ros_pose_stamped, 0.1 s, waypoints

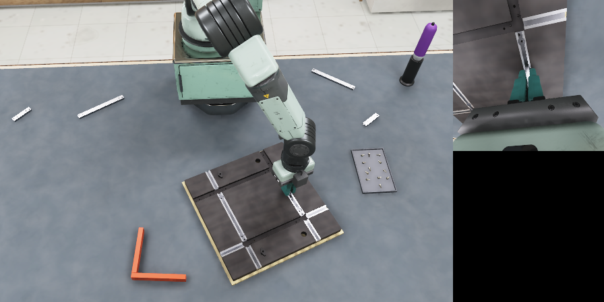R 391 168 39, 0 0 -100, -38 92 0, 8. Camera 1001 -31 1071, -58 3 -81, 5 100 0
pose: {position: {x: 0.3915, y: 0.1675, z: 0.0391}, orientation: {x: -0.195, y: 0.981, z: -0.001, w: 0.001}}
gripper: {position: 0.0077}

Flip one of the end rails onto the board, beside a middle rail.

pose: {position: {x: 0.3873, y: 0.1739, z: 0.0541}, orientation: {x: -0.165, y: 0.986, z: -0.004, w: -0.023}}
gripper: {position: 0.0265}
